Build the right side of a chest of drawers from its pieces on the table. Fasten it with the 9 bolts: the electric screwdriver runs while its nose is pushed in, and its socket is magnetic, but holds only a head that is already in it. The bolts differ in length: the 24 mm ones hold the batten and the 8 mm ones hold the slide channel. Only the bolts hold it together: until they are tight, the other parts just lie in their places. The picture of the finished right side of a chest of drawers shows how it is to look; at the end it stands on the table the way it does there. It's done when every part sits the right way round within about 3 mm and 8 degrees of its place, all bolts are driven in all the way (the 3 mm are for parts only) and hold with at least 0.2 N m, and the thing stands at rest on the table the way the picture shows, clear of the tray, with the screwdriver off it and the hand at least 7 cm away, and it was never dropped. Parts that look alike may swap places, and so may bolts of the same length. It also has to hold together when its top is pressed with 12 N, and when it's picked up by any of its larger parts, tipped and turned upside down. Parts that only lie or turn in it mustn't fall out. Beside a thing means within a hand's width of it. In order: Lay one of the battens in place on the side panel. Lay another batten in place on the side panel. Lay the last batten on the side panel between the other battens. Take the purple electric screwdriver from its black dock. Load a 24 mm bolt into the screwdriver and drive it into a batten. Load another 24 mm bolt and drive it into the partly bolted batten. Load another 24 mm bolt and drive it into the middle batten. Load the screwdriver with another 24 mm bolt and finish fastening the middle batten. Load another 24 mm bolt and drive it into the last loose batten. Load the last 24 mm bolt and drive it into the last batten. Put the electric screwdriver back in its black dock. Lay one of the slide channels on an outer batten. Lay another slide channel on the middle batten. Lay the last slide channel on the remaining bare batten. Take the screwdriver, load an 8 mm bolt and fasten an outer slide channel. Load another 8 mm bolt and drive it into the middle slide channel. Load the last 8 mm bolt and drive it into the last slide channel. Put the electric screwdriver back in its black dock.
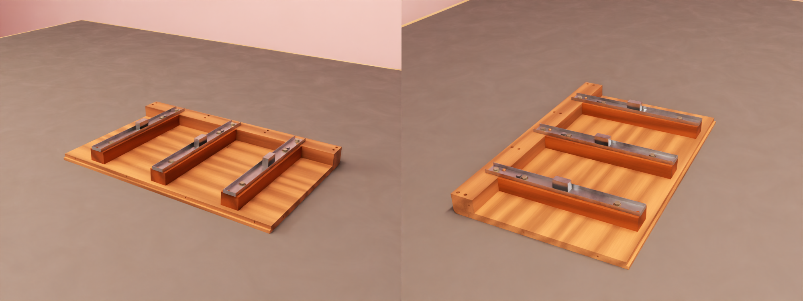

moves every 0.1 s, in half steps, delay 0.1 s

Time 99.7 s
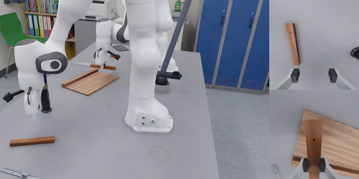C526 R456644614499600498491498400021e515505658 L406639464500600500479500598061e480503488

R500498500502438501500
R500498500502438501500
R500496500502436501500
R500496500499436502500
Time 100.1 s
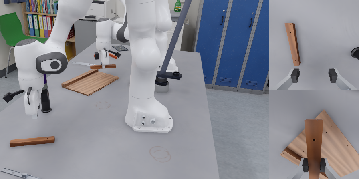C526 R457643614499600499532499405021e514505659 L406639464500600500479500598061e480503488

R500496500499436502500
R500498500500438500500
R500498500502436501500
R500498500502436501500
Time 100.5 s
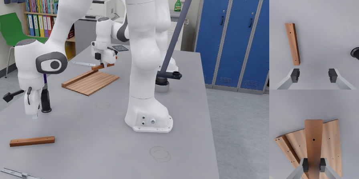C526 R457643614499600499573500432021e514504661 L406639464500600500479500598061e480503488

R498498499500436500500
R498498499500438500500
R500496500500436500500
R499496502502436501500
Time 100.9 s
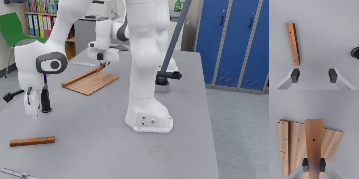C526 R457642614499600499598500479021e514505663 L406639464500600500479500598061e480503488

R499498502502436501500
R500498500500436500500
R500498500500436500500
R498498501500438500500
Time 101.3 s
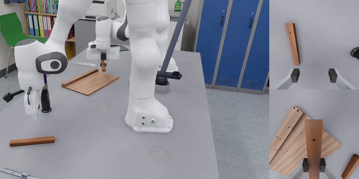C526 R457642615499600500596501528021e513505665 L406639464500600500479500598061e480503488

R498498501500438500500
R500498500500438500500
R502504501500444500500
R501512498500452500500
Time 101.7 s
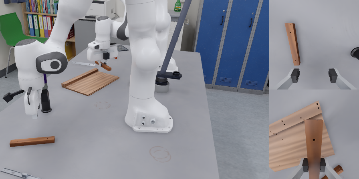C526 R456641615499600500576501565021e512505666 L406639464500600500479500598061e480503488

R501522498500464500500
R502530499500474500500
R502534501500484500500
R500534500
